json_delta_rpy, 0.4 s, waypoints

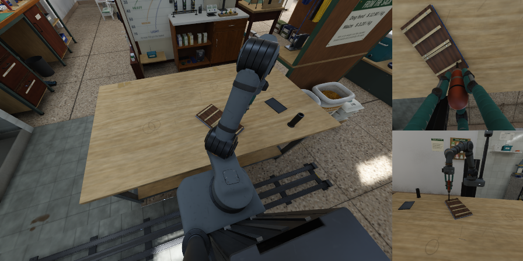R 452 -273 185, 0 0 -100, 61 -79 0, 33. Base. Camera 9 148 756, 54 -16 -83, -29 -96 0

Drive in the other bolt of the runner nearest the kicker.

{"arm": {"position": {"x": 0.0, "y": 0.0, "z": -6.0}, "rotation": {"roll": 0.1, "pitch": 0.1, "yaw": 0.0}, "grip": 0.00}, "base": {"forward": 0.0, "left": -0.2, "turn_left": 0.0}}
